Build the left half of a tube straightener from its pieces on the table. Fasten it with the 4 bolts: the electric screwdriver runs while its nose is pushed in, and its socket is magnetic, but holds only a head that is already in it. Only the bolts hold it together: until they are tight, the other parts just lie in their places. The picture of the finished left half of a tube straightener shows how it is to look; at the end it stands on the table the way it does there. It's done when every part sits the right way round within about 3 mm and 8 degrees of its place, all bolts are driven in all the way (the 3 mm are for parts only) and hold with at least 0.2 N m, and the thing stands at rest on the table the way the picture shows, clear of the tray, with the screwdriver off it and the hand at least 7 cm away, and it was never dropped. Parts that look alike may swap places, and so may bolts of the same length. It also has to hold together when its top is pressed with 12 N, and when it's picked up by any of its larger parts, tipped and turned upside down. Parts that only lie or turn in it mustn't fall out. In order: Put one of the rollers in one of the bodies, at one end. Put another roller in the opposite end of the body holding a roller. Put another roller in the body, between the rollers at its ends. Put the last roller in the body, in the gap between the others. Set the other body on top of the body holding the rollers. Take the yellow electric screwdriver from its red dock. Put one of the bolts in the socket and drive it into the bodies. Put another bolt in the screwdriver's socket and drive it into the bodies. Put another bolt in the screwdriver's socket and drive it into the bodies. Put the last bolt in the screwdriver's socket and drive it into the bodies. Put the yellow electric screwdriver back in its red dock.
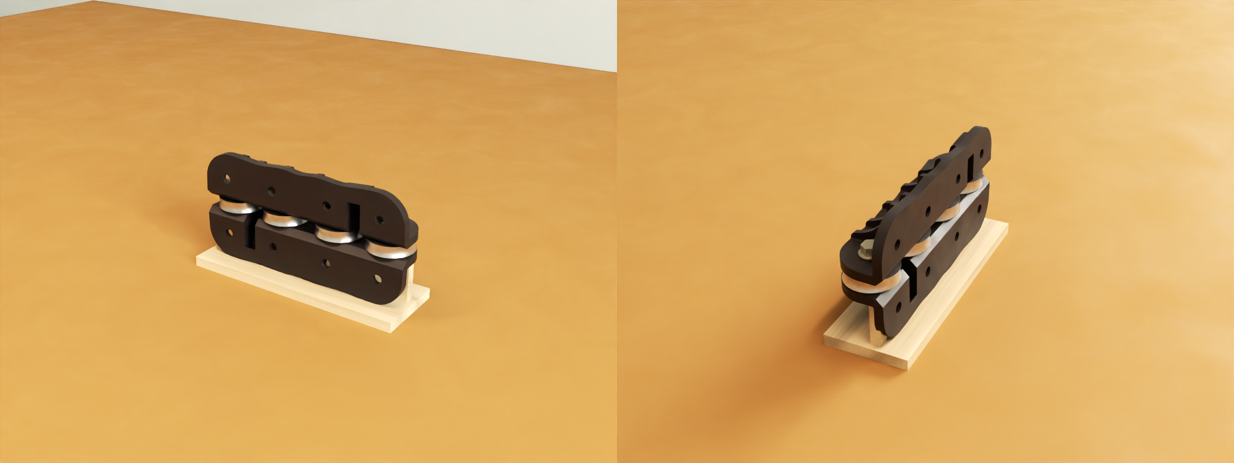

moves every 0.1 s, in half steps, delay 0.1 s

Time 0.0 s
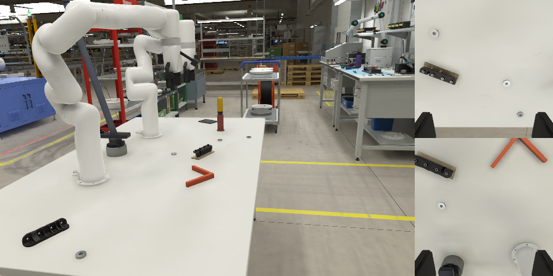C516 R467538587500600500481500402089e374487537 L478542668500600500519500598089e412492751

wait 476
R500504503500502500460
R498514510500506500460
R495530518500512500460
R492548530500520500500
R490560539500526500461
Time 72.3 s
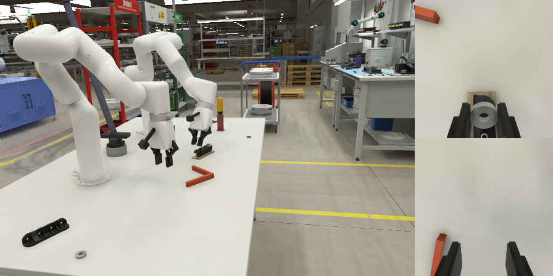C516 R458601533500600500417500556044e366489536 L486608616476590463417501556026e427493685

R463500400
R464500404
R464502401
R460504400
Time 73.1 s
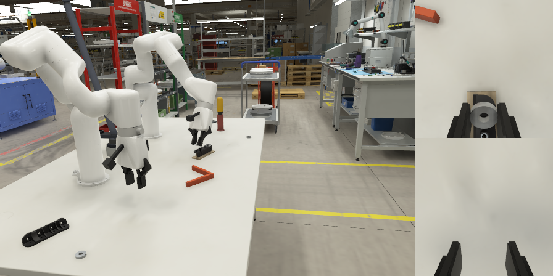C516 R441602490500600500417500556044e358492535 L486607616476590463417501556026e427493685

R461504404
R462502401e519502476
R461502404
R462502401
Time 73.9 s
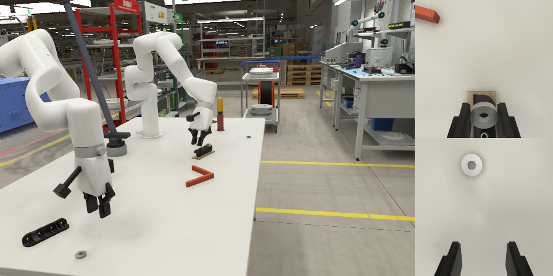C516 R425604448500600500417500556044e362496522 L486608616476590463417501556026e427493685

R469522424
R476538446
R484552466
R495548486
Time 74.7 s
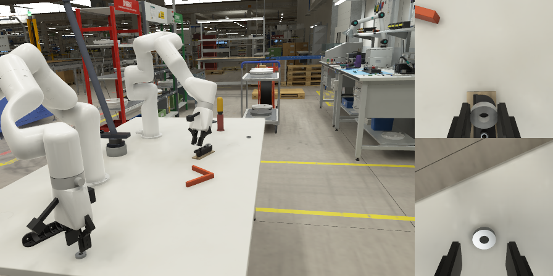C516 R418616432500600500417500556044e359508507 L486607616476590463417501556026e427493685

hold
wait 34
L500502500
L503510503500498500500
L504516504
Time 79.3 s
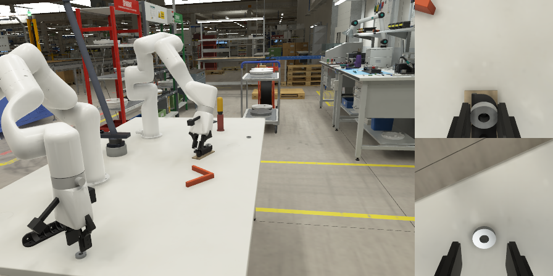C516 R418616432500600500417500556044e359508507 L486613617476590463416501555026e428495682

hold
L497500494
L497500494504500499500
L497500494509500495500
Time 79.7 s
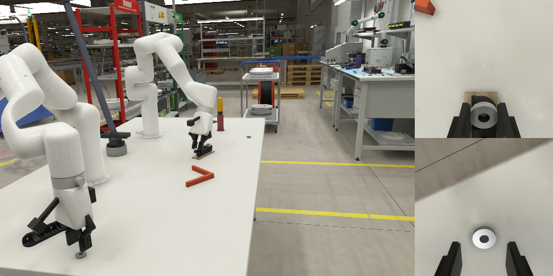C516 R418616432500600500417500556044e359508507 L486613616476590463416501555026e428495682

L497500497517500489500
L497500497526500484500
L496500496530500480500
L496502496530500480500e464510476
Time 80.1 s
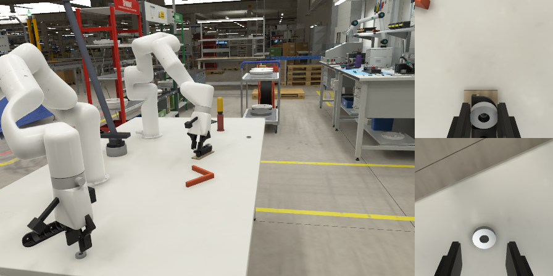C516 R418616432500600500417500556044e359508507 L485613615483595474416500555026e425495681

L499502496527500479500
L499504496525500482500
L500504497519500488500
L500504500513500493500
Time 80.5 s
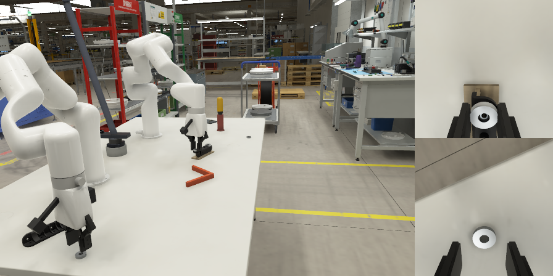C516 R418616432500600500417500556044e359508507 L485613614497600494416501555026e419497676

L501502501507498496500
hold
L500500500500500500500
hold
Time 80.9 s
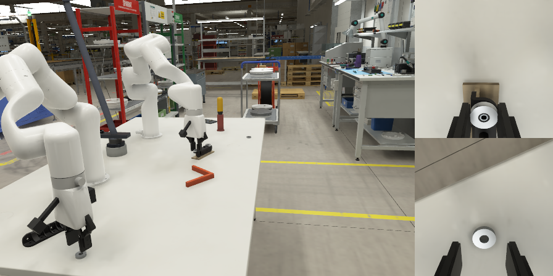C516 R418616432500600500417500556044e359508507 L485614614500600500416500554026e417499674

L500500500500500500514
L500500500500500500512
hold
hold
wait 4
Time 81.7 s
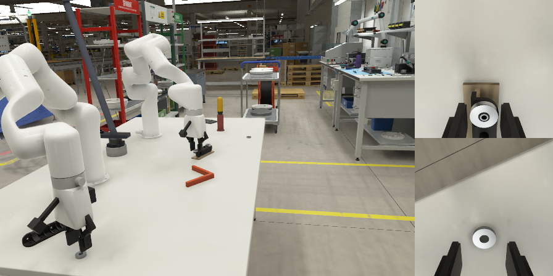C516 R418616432500600500417500556044e359508507 L485614614500600500416500554038e417499674

hold
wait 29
R500506500
R501516499
R500524500
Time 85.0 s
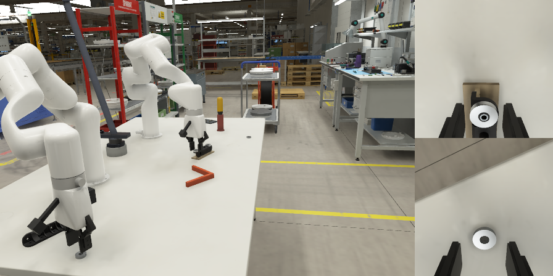C516 R418617432500600500417500556044e359508507 L485614614500600500416500554038e417499674

R499526499
R499520499
R500516500
R500510500
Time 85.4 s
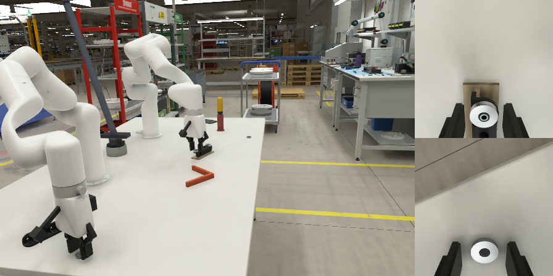C516 R418622432500600500417500556044e359511504 L485614614500600500416500554038e417499674

hold
hold
R501500501500500500471
R500500500
hold
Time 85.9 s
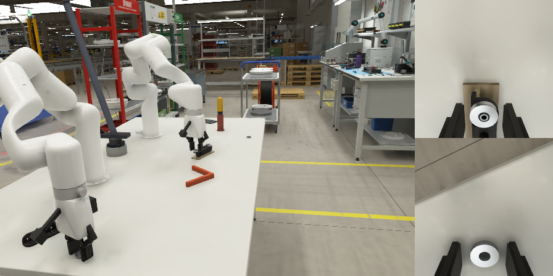C516 R418623432500600500417500556044e359511504 L485614614500600500416500554038e417499674

hold
hold
hold
hold
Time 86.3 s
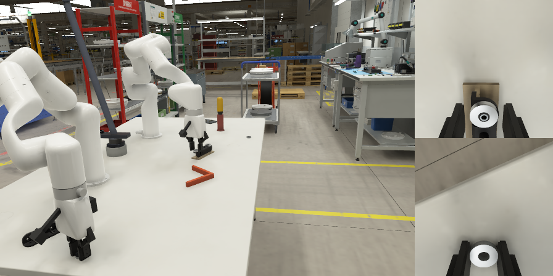C516 R418623432500600500417500556027e359511504 L485614614500600500416500554038e417499674

hold
hold
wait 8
R500496500 L500498500
R500484500 L499486501
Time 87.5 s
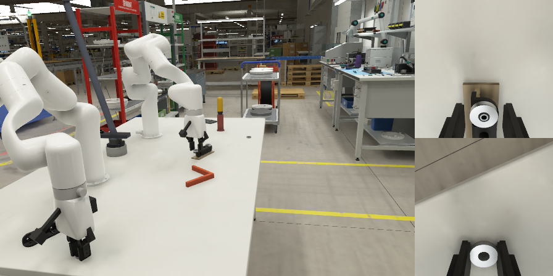C516 R418623432500600500417500556026e359511504 L485614614500600500416500554038e417499674

R499464501 L500468503
R501438507e505466531 L506444506
R505424520503500500500 L515434516500500500506
R521430549504500499500 L536448538
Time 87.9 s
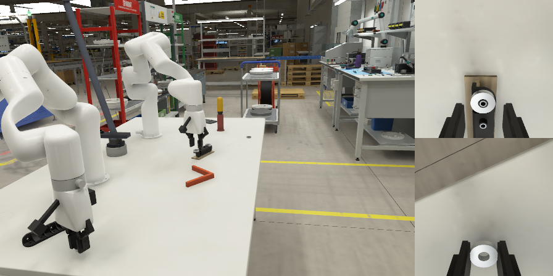C516 R418615433500600500417500556026e359507508 L485607615500600500416500554038e417496678

R528454579506500497500 L556474562
R539480596507498496500 L563494575e518494516
R538494599507500496500 L563498572
R538500601507500496500 L565504574
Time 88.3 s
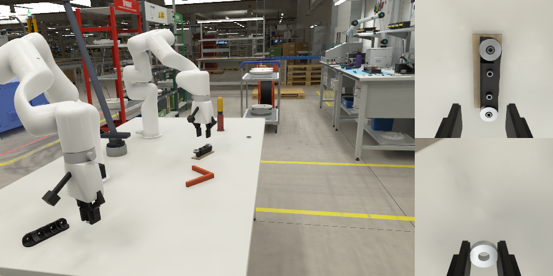C516 R423604447502600502417500556026e360498519 L496600626501600500416501555044e420492685

R538498599507500496500e506476544 L569502573
R538498599507500496500 L567502571
R540496597507500496500 L569504573e526508492
R536496596507500496500 L569504573
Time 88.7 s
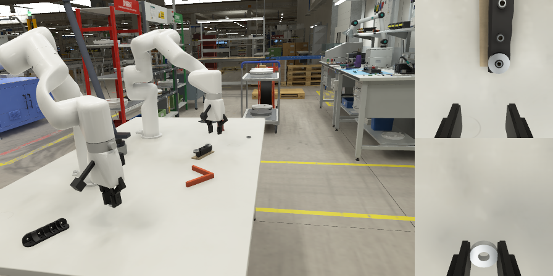C516 R432604468504600506417500556026e361493528 L510601642500600500416500555044e425492686

R538496599507500496500 L566506575
R540498600507500496500 L566506575
R541496599507500496500 L563508572e536516488
R541494599506498494500 L563508575
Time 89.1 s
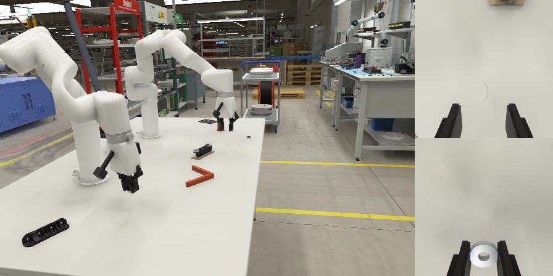C516 R440603489507599511417500556026e357493533 L524602658500600500416500554044e432495684

R539494596504498496500 L565502577
R539498596506500497500 L563502575
R539500596507500496500e497504489 L563502572e547522497
R537500597507500496500 L566502572
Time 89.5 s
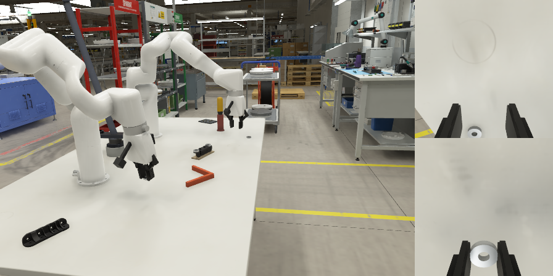C516 R449602511509599514417500556026e355493534 L538603675500600500416500555044e441498683

R536498599507500496500 L566506572
R540498600506498494500 L558520567
R540496597506500494500 L545534548
R538496599507500496500 L530546532e538532494
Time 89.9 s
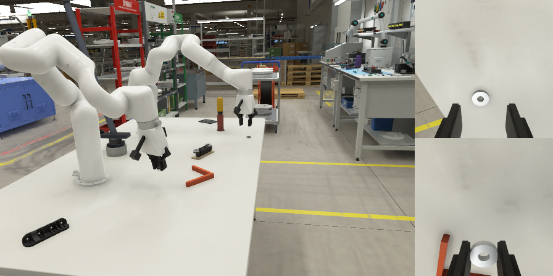C516 R457602532512597519417500555026e357493532 L551605690500600500416500554044e452504684

R538496599507500496500 L518546519
R540498600507500496500 L507540507
R538498599506500494500 L503526503
R537496594506500494500 L499512499
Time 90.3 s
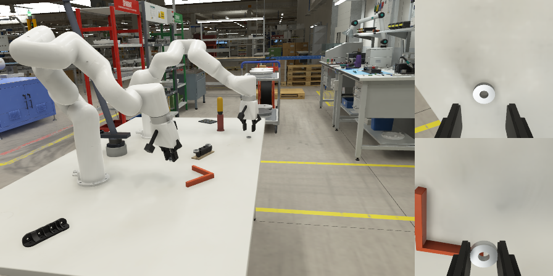C516 R465601553514596523417499555026e366491531 L556614695500600500416500554044e459510683

R538494599506498494500
R540494600506498494500
R537494600506500494500
R537494600507500493500e560490531
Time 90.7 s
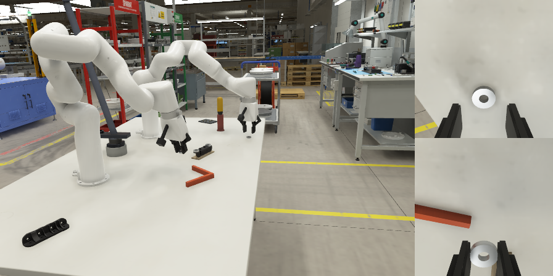C516 R473601574517595526416500555026e378488535 L556616695501600500416500555044e459511683

R537496597509500495500
R537496594507500496500
R538496599506500494500
R541498596506500494500
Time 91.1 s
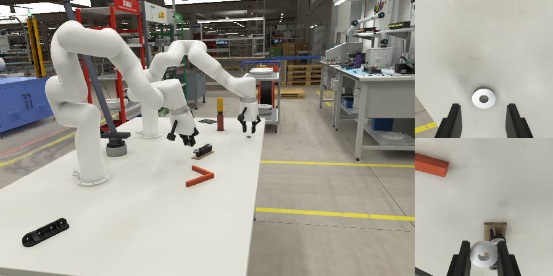C516 R480600595519593531416499555026e390486544 L556616695501600500416500554044e459511683

R546496595506500494500
R546496597504500493500
R540506592503500494500
R528526564503500497500
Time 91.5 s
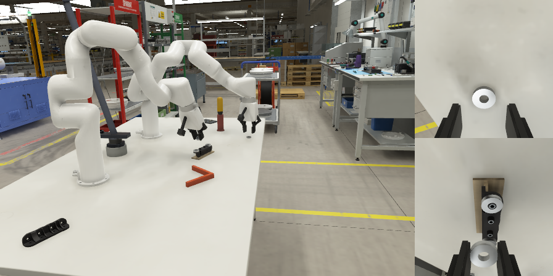C516 R489599616522591535416500554026e395487570 L556616695501600500416500554044e459511683

R519540543504500499500
R508538517
R506526506
R504512499
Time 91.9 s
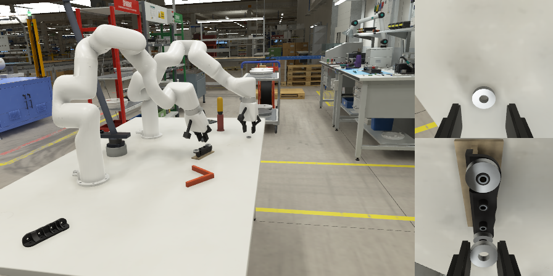C516 R493606627523590537416500554026e398492585 L556616695501600500416500554044e459511683

hold
hold
R499500499
hold
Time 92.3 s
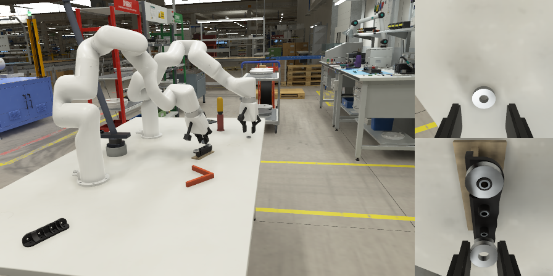C516 R493608627524590537416500555026e399493587 L556616695501600500416500554044e459511683

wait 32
R500502500
R499508499
R499514499
R499516499
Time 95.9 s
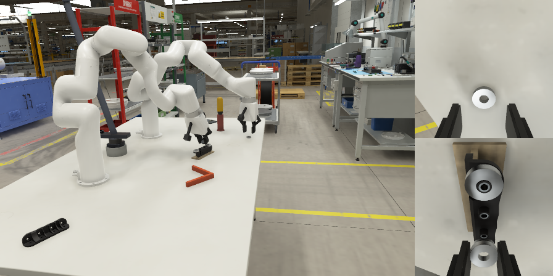C516 R493608626524590537416500555026e399493587 L556616695501600500416500554044e459511683

R501514499
R501510499
R500510500
R500510500
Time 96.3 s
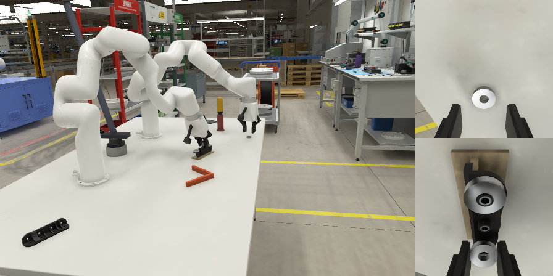C516 R493611626524590537416500555026e401494589 L556616695501600500416500554044e459511683

R500506500499500499500
R500502500
R500502503
hold
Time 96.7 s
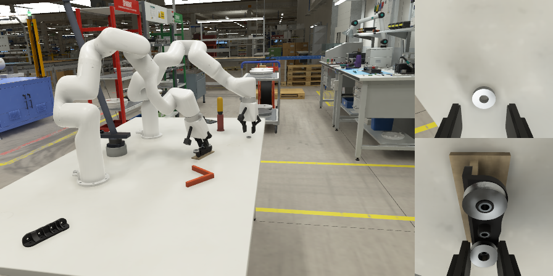C516 R493613626524590536416500555026e401495590 L556616695501600500416500554044e459511683

R503500503
R503500503497500503500
R503500506490500507500
R503500506481500512500
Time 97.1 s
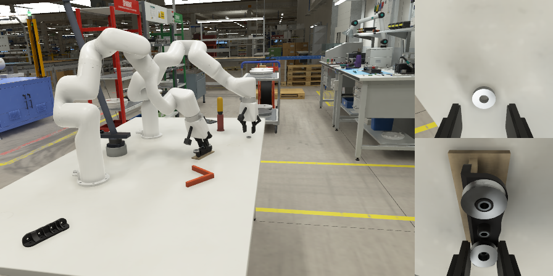C516 R493613627523591535416500555026e401496590 L556616695501600500416500554044e459511683

R503500506475500518500e490522539
R504500504471500519500
R503502503471500519500
R503502503473500518500
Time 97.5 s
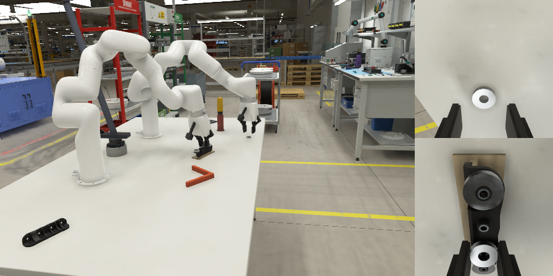C516 R494613628513597520416500555026e399500598 L556616695501600500416500554044e459511683

R501504501476500515500
R501504501483500511500
R500504500488500508500
R501502499
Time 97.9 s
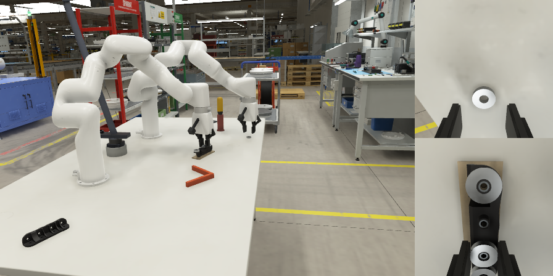C516 R494614628502600502416501555026e401506605 L556616695501600500416500554044e459511683

hold
hold
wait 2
R500500500500500500515
R500500500500500500512
